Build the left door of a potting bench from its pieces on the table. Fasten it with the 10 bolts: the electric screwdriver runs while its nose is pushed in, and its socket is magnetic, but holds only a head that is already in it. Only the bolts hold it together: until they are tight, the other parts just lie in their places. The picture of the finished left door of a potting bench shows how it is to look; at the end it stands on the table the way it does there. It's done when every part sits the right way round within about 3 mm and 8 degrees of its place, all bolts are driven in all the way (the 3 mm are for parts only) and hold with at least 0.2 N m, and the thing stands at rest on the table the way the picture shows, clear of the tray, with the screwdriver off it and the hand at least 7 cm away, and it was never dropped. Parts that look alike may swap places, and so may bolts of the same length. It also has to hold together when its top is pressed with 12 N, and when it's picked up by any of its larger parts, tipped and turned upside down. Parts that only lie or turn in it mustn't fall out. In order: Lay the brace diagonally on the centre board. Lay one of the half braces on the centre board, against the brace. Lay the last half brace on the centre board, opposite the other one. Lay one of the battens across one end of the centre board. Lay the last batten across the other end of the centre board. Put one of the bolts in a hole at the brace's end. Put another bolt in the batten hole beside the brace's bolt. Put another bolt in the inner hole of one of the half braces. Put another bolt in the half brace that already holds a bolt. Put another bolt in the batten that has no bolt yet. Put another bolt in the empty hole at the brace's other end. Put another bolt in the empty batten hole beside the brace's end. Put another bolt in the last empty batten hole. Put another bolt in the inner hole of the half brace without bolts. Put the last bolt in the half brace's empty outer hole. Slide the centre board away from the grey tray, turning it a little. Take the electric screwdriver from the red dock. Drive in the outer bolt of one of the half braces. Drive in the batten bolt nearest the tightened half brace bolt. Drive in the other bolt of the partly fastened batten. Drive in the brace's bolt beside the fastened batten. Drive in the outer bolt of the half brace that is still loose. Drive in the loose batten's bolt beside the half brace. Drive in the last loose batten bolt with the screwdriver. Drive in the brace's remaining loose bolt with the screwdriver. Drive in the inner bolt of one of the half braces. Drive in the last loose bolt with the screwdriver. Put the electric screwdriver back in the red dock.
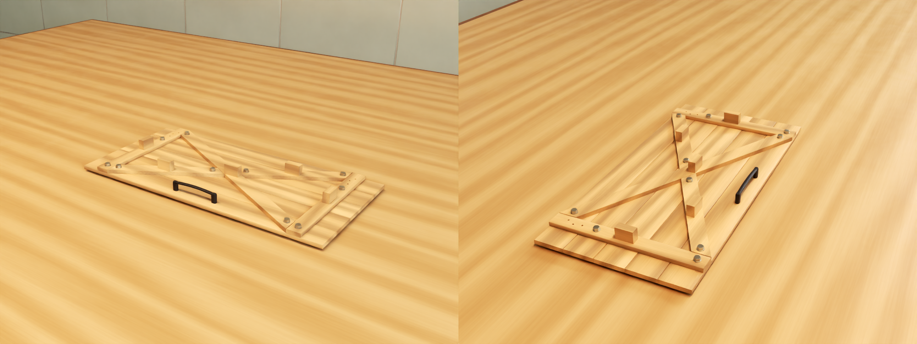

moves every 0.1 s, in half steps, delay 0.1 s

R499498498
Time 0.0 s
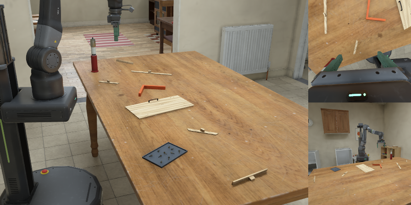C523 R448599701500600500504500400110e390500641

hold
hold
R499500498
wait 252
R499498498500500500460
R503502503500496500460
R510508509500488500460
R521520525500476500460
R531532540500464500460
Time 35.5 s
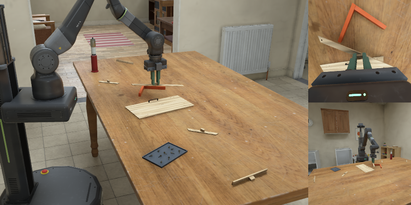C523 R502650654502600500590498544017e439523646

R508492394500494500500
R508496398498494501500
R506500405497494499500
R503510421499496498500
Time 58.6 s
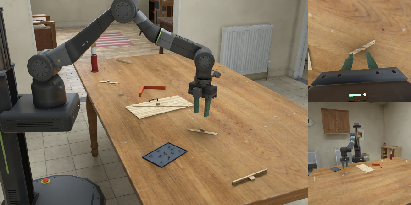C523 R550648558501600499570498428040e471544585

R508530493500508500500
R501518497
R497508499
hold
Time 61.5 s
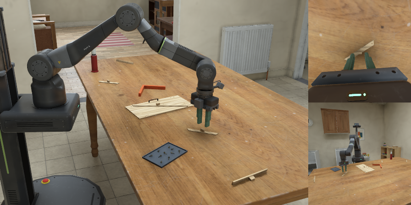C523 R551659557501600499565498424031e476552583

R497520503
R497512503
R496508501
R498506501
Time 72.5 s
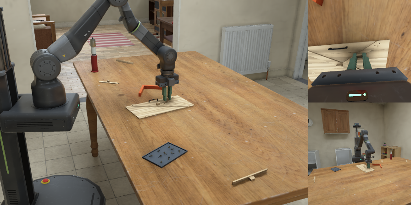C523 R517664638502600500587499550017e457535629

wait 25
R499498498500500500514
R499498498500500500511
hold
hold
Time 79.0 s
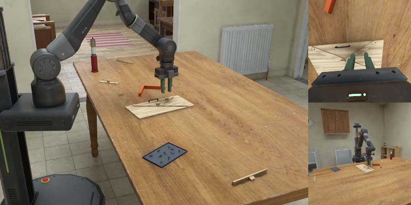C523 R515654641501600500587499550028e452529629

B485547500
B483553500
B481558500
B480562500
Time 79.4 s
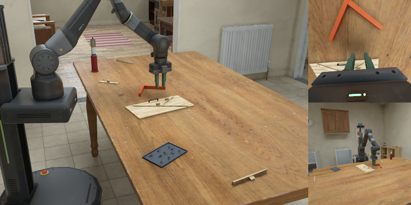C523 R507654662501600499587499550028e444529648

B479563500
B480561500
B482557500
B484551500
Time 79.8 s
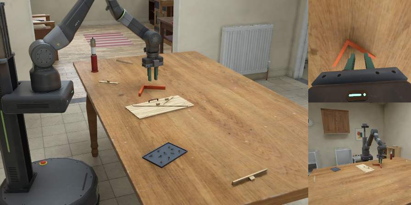C523 R497654688501600499587499550028e434529674

B486543500
B489533500
B492523500
B496511500
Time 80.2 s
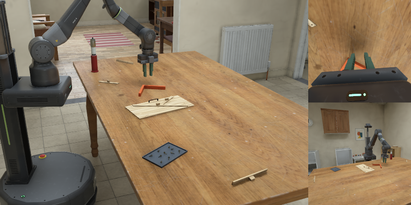C523 R491654705501600499587499550028e427529692

hold
hold
hold
hold
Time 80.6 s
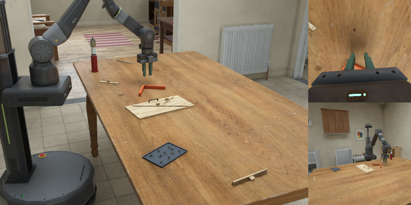C523 R490654706501600499587499550028e426529695

hold
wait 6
R497496499500500500512
R493488498500502500500
R485480499500508500500
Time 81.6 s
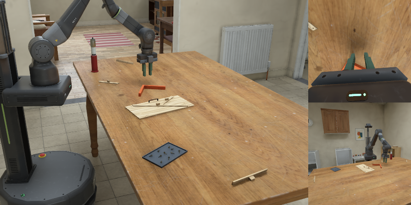C523 R490654706501600499587499550028e426529695

R466476501500520500500
R446476504500534500500
R426480506499548498500
R410486508501560497500
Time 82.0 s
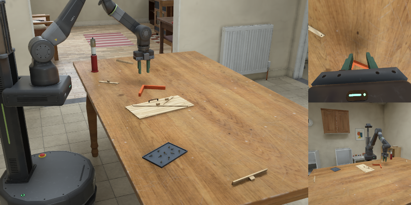C523 R485650706501600499591499540040e421524694

R400490504502564499500
R395492502500566500500
R394494506500566500500
R394496511500566500500
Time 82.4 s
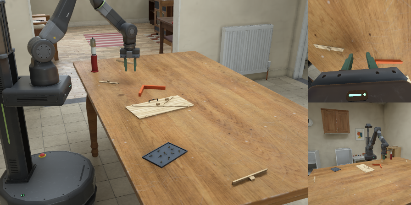C523 R463648707502600499600498491040e408515694

R398498510500566500500
R403502508500564500500
R415508506503554501500
R432516504503542501500
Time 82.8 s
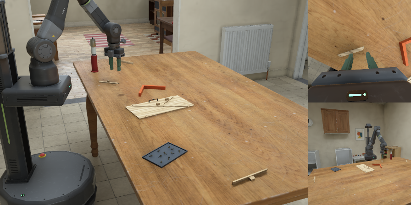C523 R441648709502600499584498446040e396509695

R458526502501528502500
R478532499500514500500
R491526499
R496516499
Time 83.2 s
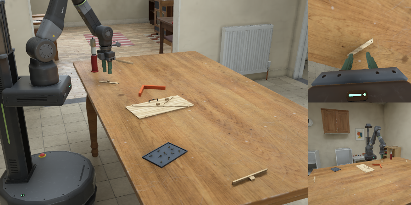C523 R431653710502600500570499428040e394510698

hold
R499502498
hold
hold
hold
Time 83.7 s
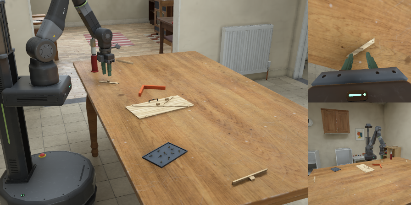C523 R431655710502600500570499428040e395511700

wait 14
R499498498500502500491
R499502498
R501508497
R504520499
R508528499
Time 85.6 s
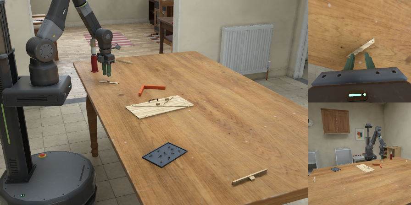C523 R431657710502600500569499428031e396512701

R508532499501500502500
R506532500
R503526501
R498516501
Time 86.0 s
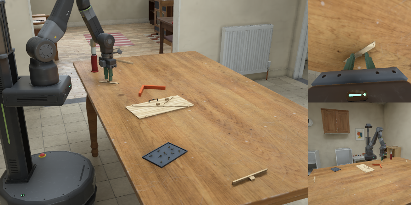C523 R433664710501600500569499428031e402516705

R497508499
R499506498
R499504498
hold
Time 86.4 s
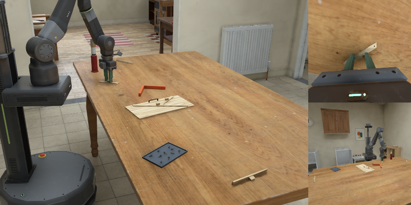C523 R433666710501600500569499428031e404518707

R497500499500500500479
hold
hold
R499498498
hold
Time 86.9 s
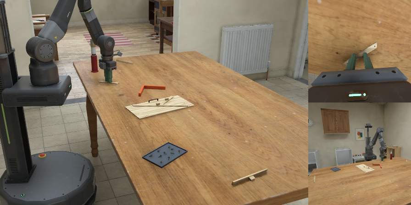C523 R432666710501600500569499428017e405519707

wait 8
R499496498
R497486499
R499470496500502500500
R501454489500504500500
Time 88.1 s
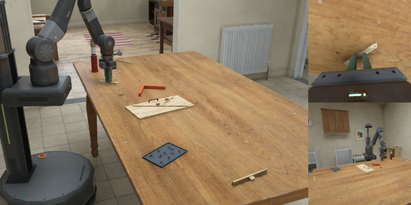C523 R432665710501600500569499428017e404518706

R506446479500508500500
R519448464500516500500
R533458447500526500500
R544478430499536498500
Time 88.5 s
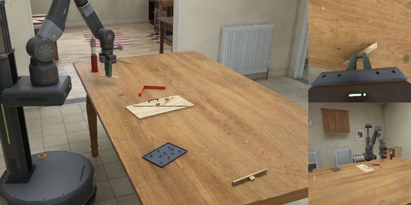C523 R434654706501600500564500423017e398511697

R551492419499542498500
R556498411500542500500
R558496409500542500500
R558496409497544499500
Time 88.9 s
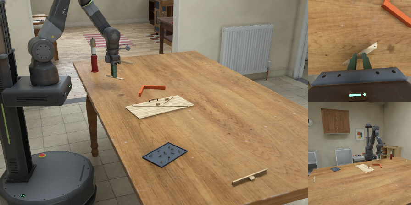C523 R445651690501600500540500408017e403510687

R554496410497544499500
R554498410497544499500
R558500410497544499500
R560500410497544499500
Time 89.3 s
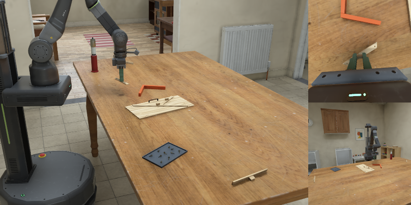C523 R457651670501600500508500400017e410512676

R558498410499544498500
R554496410499544498500
R552496410498544501500
R554494410498542501500
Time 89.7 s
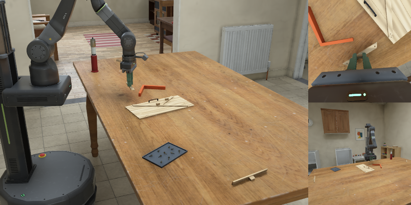C523 R470650651501600499475500403017e418516665

R556494411499542498500
R556494411499544498500
R554494412498544501500
R553496412498542501500
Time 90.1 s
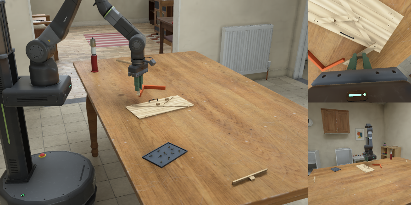C523 R482649632500600499446500416017e425521655

R551498413497542499500
R546498419499542498500
R542502431499536498500
R533514447497528499500
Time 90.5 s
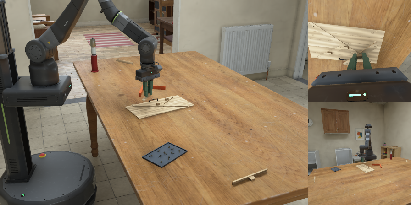C523 R493649614500600499422499437017e431529645

R523526463498520501500
R510534480500510500500
R502534495
R499524503
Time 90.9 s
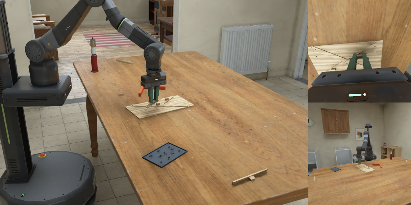C523 R499654605499600499413499450017e437537640

R497514503
hold
hold
hold
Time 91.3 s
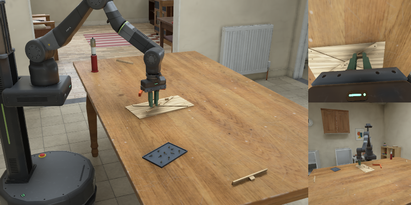C523 R499658605500600499413499450017e438538639

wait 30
R497502503500502500500
R496506506503502501500
R494508506
R494506506503500501500
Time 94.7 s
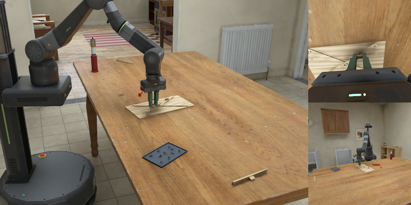C523 R498659605499600500413499451017e439539639

R495506504502500499500
R496508501
R498508501
R499508503
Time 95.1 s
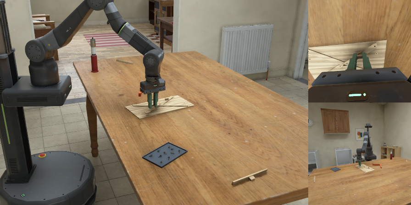C523 R498661606499600501413500451017e439540639

R499506503
R499504503
R499504503
hold
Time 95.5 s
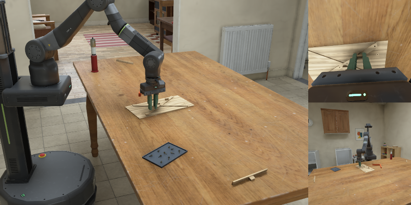C523 R498663606499600501413500451017e440541639

R499500503
R499500504
hold
hold
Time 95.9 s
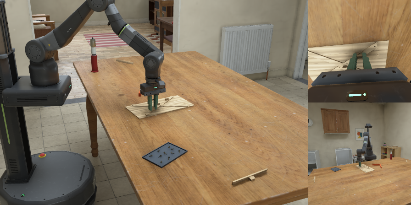C523 R498663606499600501413500451017e440541639

R498500501
hold
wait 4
R498500501
hold
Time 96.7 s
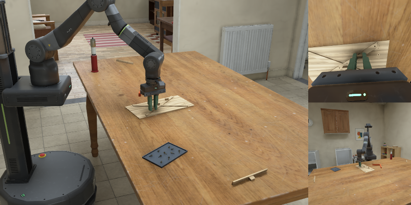C523 R498664606499600501413500451017e440541639

R499500503
R499500503
R499502503
hold
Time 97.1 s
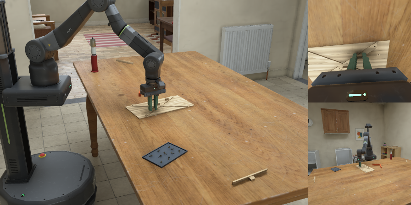C523 R498664606499600501413499451017e440541639

R498502501
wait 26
R496502501500500500514
R496502501500500500511
hold
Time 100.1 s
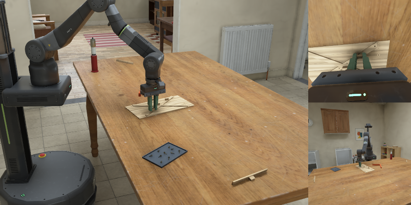C523 R498664606499600501413500451017e440541639

R498502501
hold
hold
R498494501
R498484501
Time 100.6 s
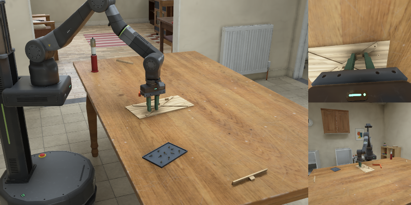C523 R498665606499600501413499451028e441542639

R498470501
R499458503
R499460503
R500468500
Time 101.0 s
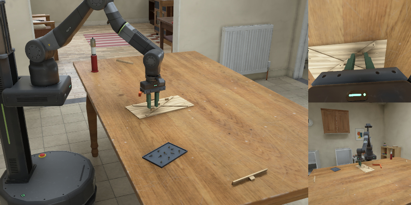C523 R498659606499600501413499451028e438539640

R498480501
R498490501
hold
hold
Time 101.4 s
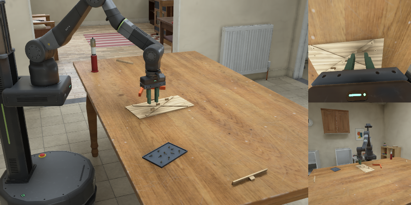C523 R498655606499600501413499451028e437536640

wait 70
B501498500
B502494500
B503489500
B505484500
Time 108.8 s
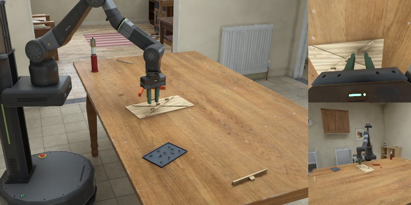C523 R498655606499600501413499451028e437536639

B507479499
B509474499
B510469499
B512465500
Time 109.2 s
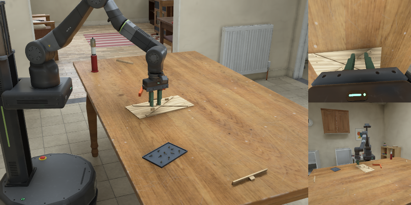C523 R502655597499600501413499451028e440536631

B513460500
B514456499
B515452499
B517448499
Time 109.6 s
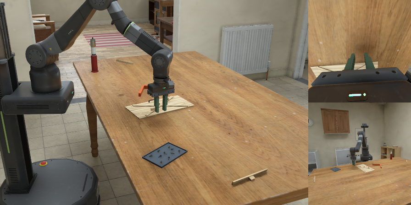C523 R508655580499600501413499451028e447536614

B519444499
B519441498
B520439499
B521436499
